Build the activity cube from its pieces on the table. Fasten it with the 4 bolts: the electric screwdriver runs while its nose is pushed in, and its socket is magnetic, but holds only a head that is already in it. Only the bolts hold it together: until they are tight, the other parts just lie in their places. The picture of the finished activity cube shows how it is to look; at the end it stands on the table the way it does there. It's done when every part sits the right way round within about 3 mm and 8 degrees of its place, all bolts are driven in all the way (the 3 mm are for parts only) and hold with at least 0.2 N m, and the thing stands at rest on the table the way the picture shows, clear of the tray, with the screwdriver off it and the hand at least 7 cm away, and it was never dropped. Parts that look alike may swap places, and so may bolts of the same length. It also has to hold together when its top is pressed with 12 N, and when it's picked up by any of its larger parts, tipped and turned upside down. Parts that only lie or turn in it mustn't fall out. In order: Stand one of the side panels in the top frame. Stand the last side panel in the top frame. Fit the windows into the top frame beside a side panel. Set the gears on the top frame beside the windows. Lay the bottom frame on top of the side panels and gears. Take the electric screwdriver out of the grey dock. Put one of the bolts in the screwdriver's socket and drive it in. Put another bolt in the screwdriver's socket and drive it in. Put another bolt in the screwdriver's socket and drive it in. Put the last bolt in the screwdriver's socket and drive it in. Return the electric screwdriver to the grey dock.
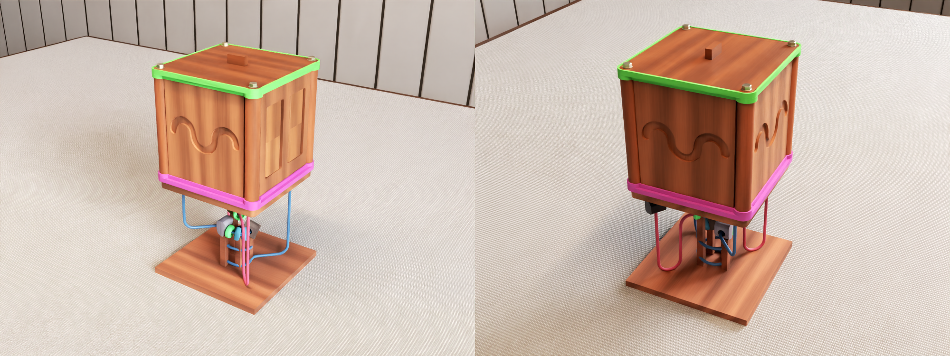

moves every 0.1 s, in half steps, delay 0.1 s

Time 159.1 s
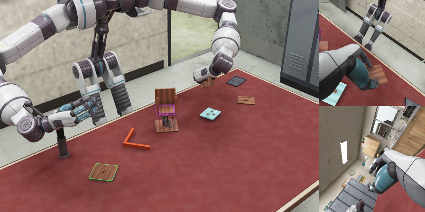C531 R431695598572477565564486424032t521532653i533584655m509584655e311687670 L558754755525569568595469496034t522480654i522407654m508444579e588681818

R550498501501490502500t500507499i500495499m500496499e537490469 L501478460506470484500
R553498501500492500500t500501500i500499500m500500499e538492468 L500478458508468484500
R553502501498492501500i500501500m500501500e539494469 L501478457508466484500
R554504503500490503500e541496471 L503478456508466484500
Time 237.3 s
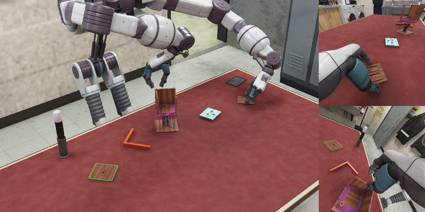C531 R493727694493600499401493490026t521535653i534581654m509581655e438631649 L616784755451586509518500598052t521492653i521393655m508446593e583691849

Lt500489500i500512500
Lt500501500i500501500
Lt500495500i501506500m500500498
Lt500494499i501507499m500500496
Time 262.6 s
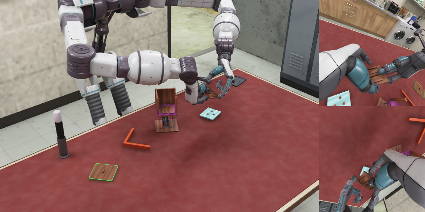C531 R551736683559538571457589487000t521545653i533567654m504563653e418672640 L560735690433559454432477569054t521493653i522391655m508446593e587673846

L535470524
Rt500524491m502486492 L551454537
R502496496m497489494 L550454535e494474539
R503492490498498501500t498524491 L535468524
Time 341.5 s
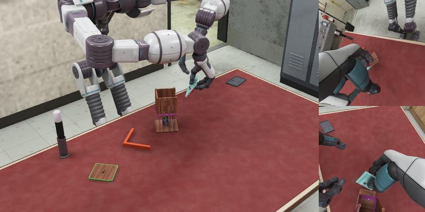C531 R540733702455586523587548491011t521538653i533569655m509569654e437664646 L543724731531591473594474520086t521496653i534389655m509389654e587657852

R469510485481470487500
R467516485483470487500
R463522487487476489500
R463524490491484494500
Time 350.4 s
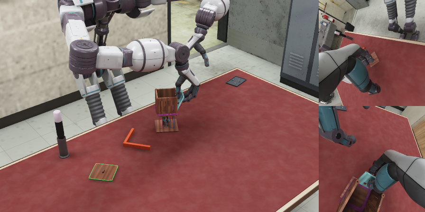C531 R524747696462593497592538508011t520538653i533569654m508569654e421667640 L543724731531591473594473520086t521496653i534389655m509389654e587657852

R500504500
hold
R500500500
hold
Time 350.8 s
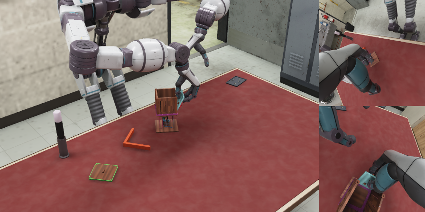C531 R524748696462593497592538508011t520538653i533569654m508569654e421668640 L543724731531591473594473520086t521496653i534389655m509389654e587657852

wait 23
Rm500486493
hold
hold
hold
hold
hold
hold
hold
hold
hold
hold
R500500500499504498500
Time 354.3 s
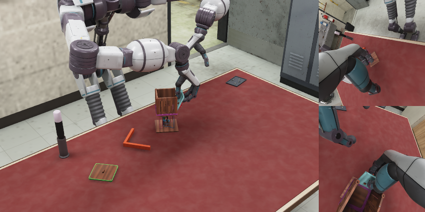C531 R524747696462593497592538508011t520538653i533569654m509569654e421667640 L543724731531591473594473520086t521496653i534389655m509389654e587657852

R502500499
R503500500497502500500
R503500500499500498500t502524492
R498498501500500493500
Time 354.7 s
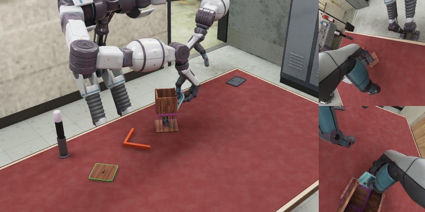C531 R524747696463593497593537506011t520538653i533569654m509569654e421667640 L543724731531591473594473520086t521496653i534389655m509389654e587657852

R492498499501500487500
R487496499503500483500
R486494498502500479500
R483494497502500476500
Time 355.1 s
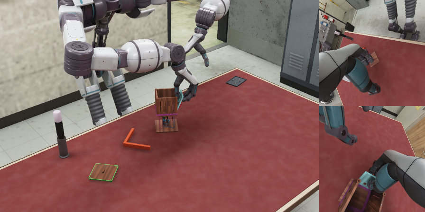C531 R523747696472596498596528506011t520538653i533569654m509569654e416669639 L543724731531591473594474520086t521496653i534389655m509389654e587657852

R482496498502500476500
R482498498502500476500
R482498498502500476500
R482500498504500478500
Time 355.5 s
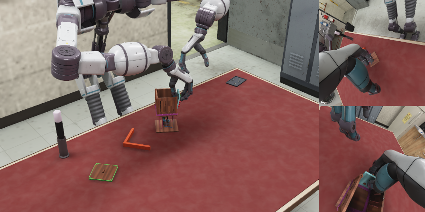C531 R520746695489599498599511506011t520538653i533569654m509569654e403672637 L543724731531591473594474520086t521496653i534389655m509389654e587657852

R482502498503500480500
R482504498503500480500
R484504499502500486500
hold
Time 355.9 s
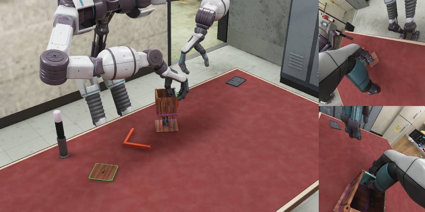C531 R517746695504600500600496506011t520538653i533569654m509569654e390677637 L543724731531591473594474520086t521496653i534389655m509389654e587657852

R500504500500500497500
R503504500500500500500
R500504500
hold
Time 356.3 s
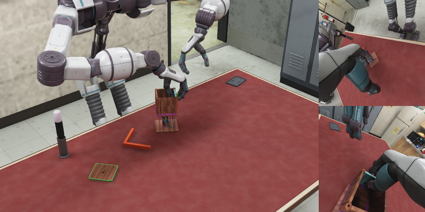C531 R517746695506600500600494506011t520538653i533569654m509569654e387678637 L543724731531591473594474520086t521496653i534389655m509389654e587657852

hold
hold
hold
hold
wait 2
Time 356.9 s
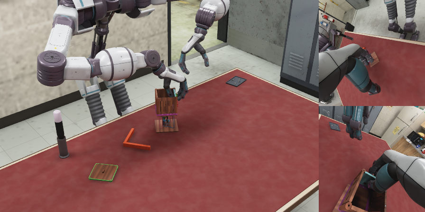C531 R516746695506600500600494506011t520538653i533569654m509569654e387678637 L543724731531591473594473520086t521496653i534389655m509389654e587657852

hold
hold
hold
hold
hold
hold
hold
hold
Rm499486492
hold
hold
Rt502524492i498491497
hold
hold
hold
hold
hold
hold
hold
hold
hold
hold
Rt503524492
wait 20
Ri499491497
hold
hold
hold
Li499499500
Lt500503501i497496501m500510498
Lt500509501i494490501m498536484
Lt500514499i491485499m499550462
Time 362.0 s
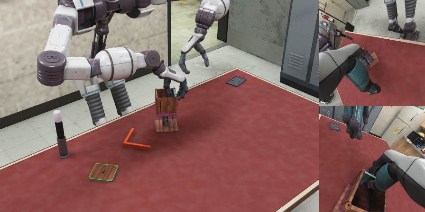C531 R516746695506600500600494506011t520538653i534569655m509569653e387678637 L543724731531591473594473520087t521497654i532386655m509395653e587657852

Lt500514498i492487498m500543447
Lt500510498i493492497m502522456
hold
Lm500501491
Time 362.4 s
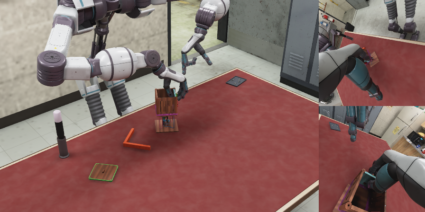C531 R516746695506600500600494506011t520538653i534569655m509569653e387678637 L543724731531591473594473520084t521513652i522373654m508445598e587657852

Rm498486493
Li500497499m500500499
hold
hold
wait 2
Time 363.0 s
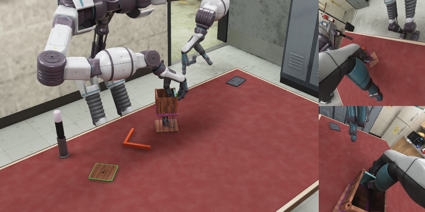C531 R516746695506600500600494506011t520538653i534569655m508569654e387678637 L543724731531591473594473520085t521514652i521372653m508446593e587657852

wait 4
Rt503526491i498491496 Lt500499500i500501500
R506504501499500506500t503527491i498490496m499485493 Lt500498500
R508504501498498514500m499485492 Lt500498501
R514506502497498520500
R516506501497500520500
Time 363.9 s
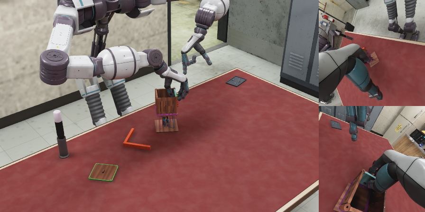C531 R517746695500600500600500508011t520538653i534569654m507569654e390677637 L543724731531591473594473520080t521512652i522377655m508446593e587657852

R516504501498500521500
R516506501498500524500
R517506503498500524500
R518508502498500524500e567474508
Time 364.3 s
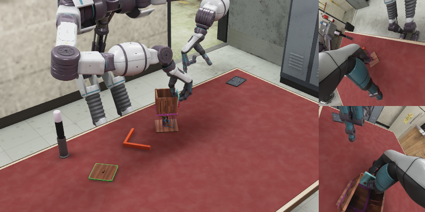C531 R520746695484599498598516508010t520538653i534569654m507569653e402672637 L543724731531591473594473520080t521512652i522378655m508446593e587657852

R517508500496500522500
R514508502497500520500t502522493i498492497m500488494
R508504501498502511500t501509498i499497499m501495498
R502502499499500506500t500499500i500501500m501500500
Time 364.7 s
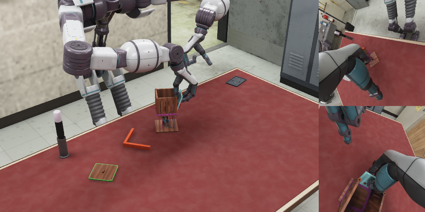C531 R523747696470595497595531507011t520538653i534569654m507569654e415668639 L543724731531591473594473520080t521512652i522378655m508446593e587657852

R499502498m500501500
Ri500501500
Rt500500499i500501500m499501500
Rt500498500i500503500m499502500
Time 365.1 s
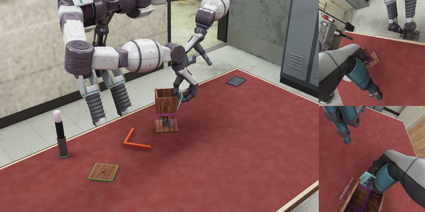C531 R523747696468595497595532507015t520536653i534571655m507571654e417668639 L543724731531591473594473520080t521512652i522378655m508446593e587657852

Rt500494500i500509500m500509500
Rt501492500i500513500m501514500
Rt501495500m502511500
Rt501499500
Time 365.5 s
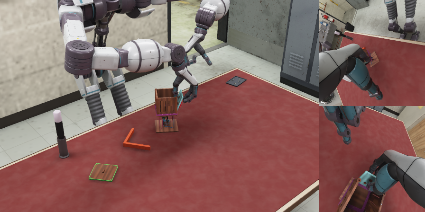C531 R523748696468595497595532507031t521530653i534581654m507581654e417668639 L543724731531591473594473520080t521512652i522378655m508446593e587657852

Rt501502500
Rt500503500m501500500
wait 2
R500498500
R503494500
R504488502
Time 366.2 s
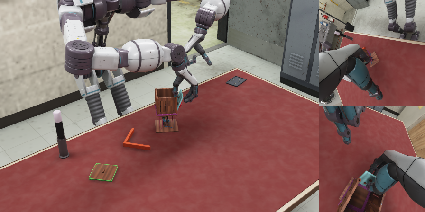C531 R523747696468595497595532507032t521532653i534584655m509584654e417668639 L543724731531591473594473520080t521512652i522378655m508446593e587657852

R506482501
R507476500
R510470500
R511466502
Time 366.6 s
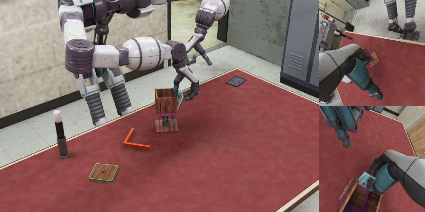C531 R524744696468595497595532507032t521532653i534584655m509584654e417666639 L543724731531591473594473520080t521512652i522378655m508446593e587657852

R511466502
R510468497
R511470495500502500500
R512470489502504499500
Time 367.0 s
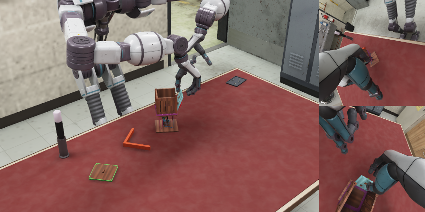C531 R526737696468595497595532507032t521532653i534584655m509584654e419662639 L543724731531591473594473520080t521512652i522378655m508446593e587657852

R512472482506506498500
R512476476509508499500
R513478473507510500500
R512478472506510498500
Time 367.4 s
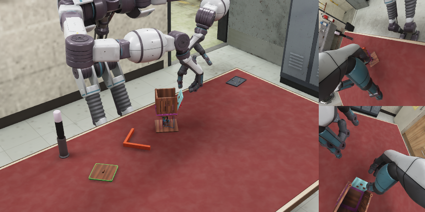C531 R529731693469595501595531504032t521532653i534584655m509584654e418661639 L543724731531591473594473520080t521512652i522378655m508446593e587657852

R512478472506508498500
R510480473508508497500
R510480473508508497500
R510482473507510500500
